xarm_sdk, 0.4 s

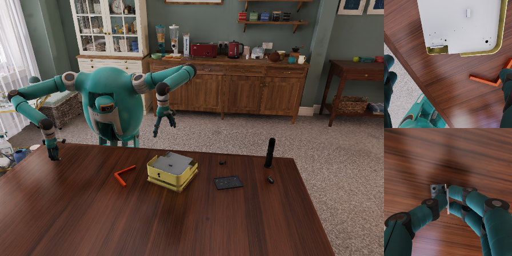R 341 -249 34, -1 0 -100, 96 27 -1, 0, tips 0 -8 145, 12 7 146, -12 7 147. L 333 441 271, 0 0 -100, 87 -50 0, 126, tips 0 75 145, 12 -74 147, -12 -74 147. Base. Camera 1554 722 922, -88 -9 -46, -11 99 1
right.set_servo_cartesian([341.1, -248.9, 34.4, -179.4, -0.1, 105.5])
right.set_gripper_position(0)
right.move_thumb(0.0, -7.9, 145.1)
right.move_index(11.5, 7.1, 146.5)
right.move_middle(-11.5, 6.7, 146.6)
left.set_servo_cartesian([332.6, 440.7, 271.4, 179.9, 0.0, 60.2])
left.set_gripper_position(850)
left.move_thumb(0.0, 75.1, 145.4)
left.move_index(11.5, -74.1, 146.5)
left.move_middle(-11.5, -74.1, 146.5)
base.move(0.0, 0.0, 0.0)

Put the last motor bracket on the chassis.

right.set_servo_cartesian([340.9, -248.8, 51.3, -179.4, -0.1, 105.6])
right.move_thumb(0.0, -0.9, 141.2)
right.move_index(11.5, 1.5, 143.5)
right.move_middle(-11.5, 0.3, 143.6)
left.set_servo_cartesian([332.5, 440.8, 271.5, 179.9, 0.0, 60.2])
base.move(0.0, 0.1, 0.0)
